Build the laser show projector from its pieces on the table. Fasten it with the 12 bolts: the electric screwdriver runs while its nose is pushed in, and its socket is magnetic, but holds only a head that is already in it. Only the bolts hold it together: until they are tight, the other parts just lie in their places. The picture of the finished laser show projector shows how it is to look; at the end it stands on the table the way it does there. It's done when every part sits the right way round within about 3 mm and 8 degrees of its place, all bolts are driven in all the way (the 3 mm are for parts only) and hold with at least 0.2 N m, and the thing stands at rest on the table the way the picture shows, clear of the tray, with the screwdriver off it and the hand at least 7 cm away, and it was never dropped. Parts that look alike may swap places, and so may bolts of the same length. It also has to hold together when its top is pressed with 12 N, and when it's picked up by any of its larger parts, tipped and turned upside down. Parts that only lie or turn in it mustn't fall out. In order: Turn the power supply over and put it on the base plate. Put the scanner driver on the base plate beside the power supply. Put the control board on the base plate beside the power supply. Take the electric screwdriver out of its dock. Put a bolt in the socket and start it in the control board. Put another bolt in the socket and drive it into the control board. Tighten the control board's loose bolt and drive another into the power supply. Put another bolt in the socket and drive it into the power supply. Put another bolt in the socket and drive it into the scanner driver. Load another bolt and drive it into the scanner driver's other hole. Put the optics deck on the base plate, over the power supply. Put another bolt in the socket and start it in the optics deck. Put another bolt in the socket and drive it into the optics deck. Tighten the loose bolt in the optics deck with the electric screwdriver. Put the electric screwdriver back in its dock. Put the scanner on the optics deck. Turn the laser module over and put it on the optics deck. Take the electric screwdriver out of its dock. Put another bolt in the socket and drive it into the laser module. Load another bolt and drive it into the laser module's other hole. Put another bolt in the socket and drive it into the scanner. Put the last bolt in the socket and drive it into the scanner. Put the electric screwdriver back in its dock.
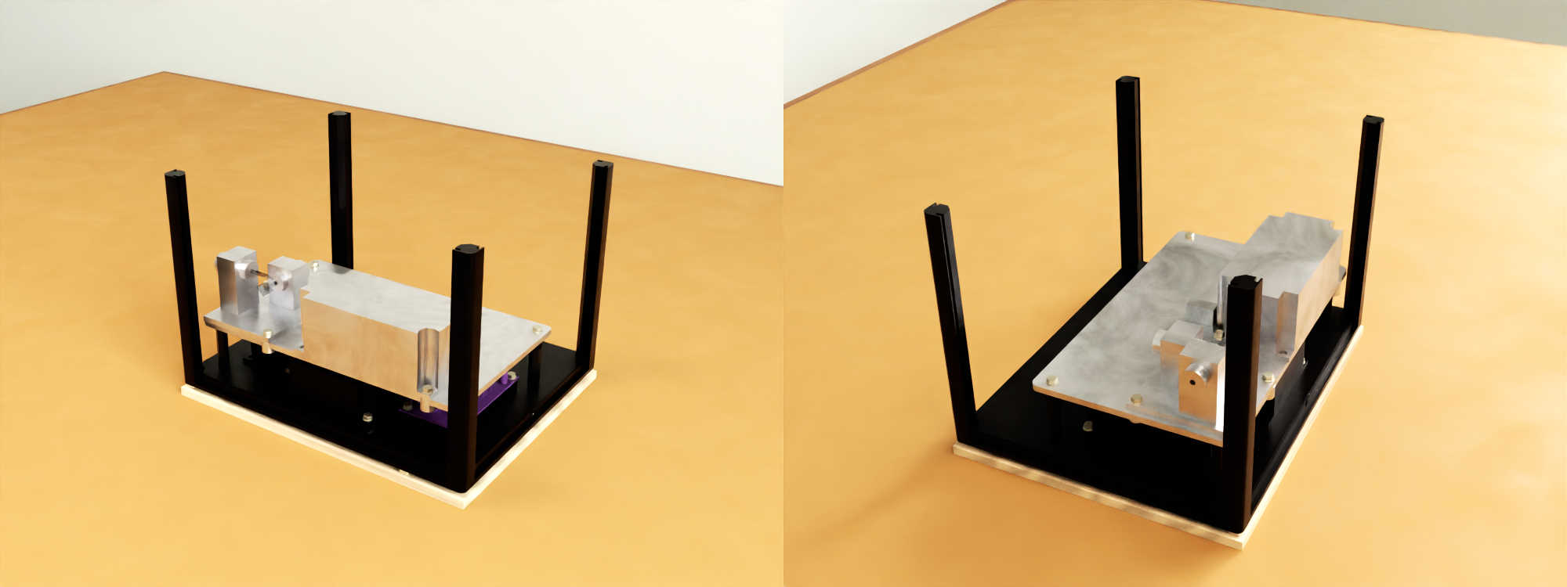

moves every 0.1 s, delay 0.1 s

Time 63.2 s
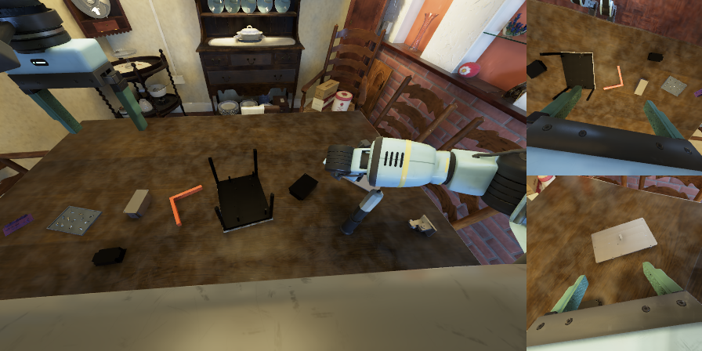C549 R579627361547575546570500428098e613559294 L429551319500600500400500493110e390489253

hold
B500503500
B500509500
B500515500
B500521500
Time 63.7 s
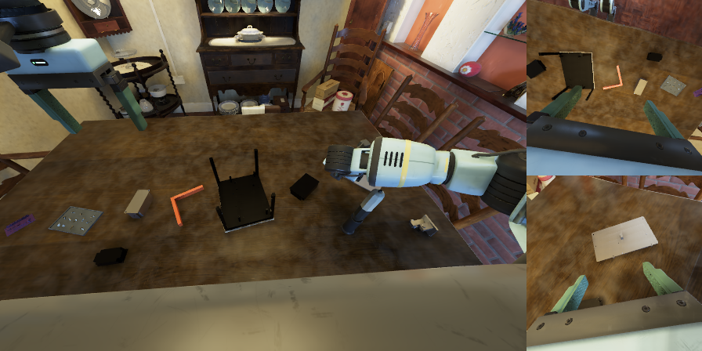C549 R579628361547575546570500429098e613559294 L429551318500600500400500493110e390489253

B501526500
B501530500
B500533500
L499500500 B500534500
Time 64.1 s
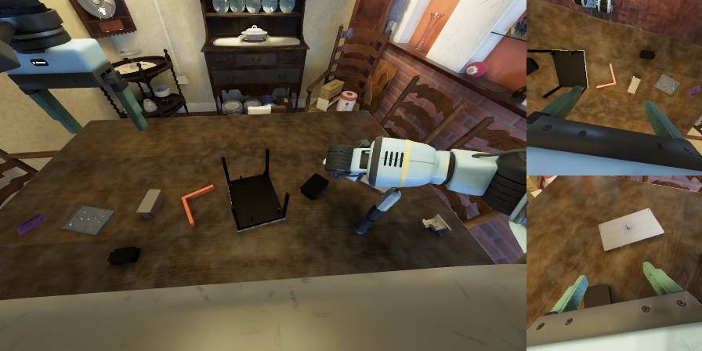C549 R579627360547575546570500429098e615559294 L429551318500600500400500493110e392489253

B500534500
B501533500
B501531500
B500527500
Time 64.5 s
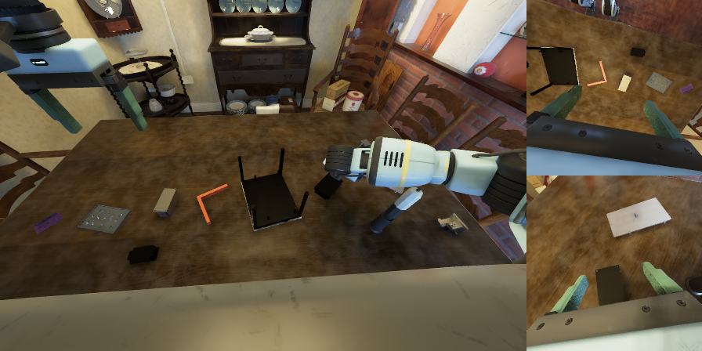C549 R579627361547575546570500429098e615559294 L429551319500600500400500493110e392489253

B500522500
B500516500
B500509500
hold
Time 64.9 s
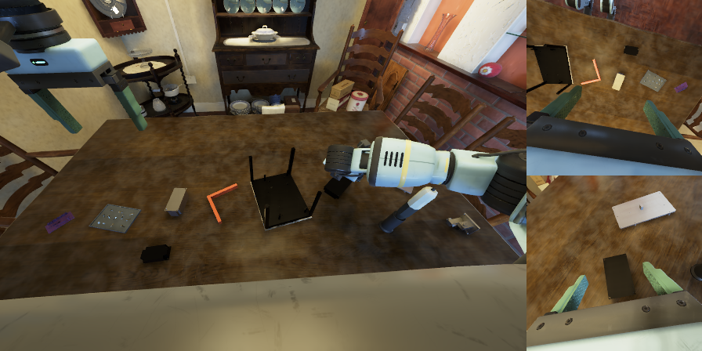C549 R579627361548575546570499428098e614559294 L429551319500600500400500493110e391489253

hold
hold
hold
hold
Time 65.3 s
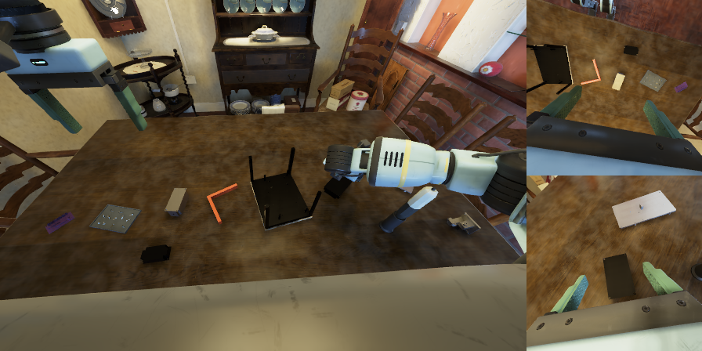C549 R579627361547575546570500429098e613559294 L429551318500600500400500493110e390489253

hold
hold
hold
hold
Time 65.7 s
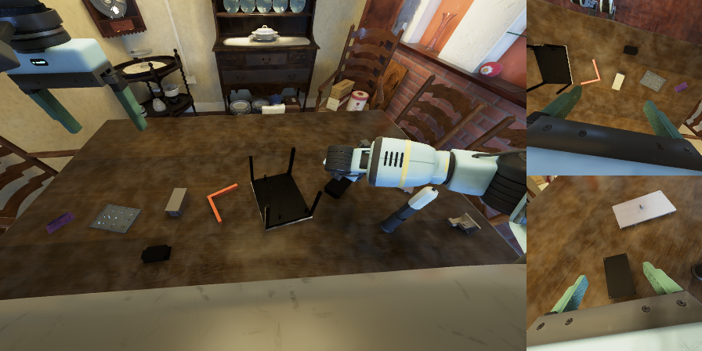C549 R579627360547575546570500429098e613559294 L429551319500600500400500493110e390489253

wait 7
R500503500
R501506499
R500510499
R500513499
